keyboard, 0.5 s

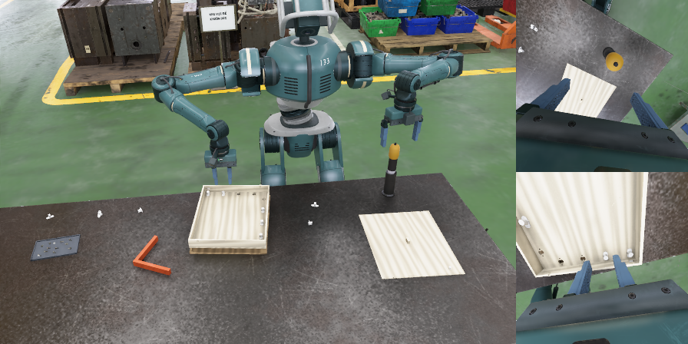R -168 935 1375, 0 100 0, -100 0 -3, 39. L 448 775 1349, 0 100 0, 96 0 28, 110. Base. Camera 1035, -2 55 84, 100 4 0

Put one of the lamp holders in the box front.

R> a10 r2 s10 e36
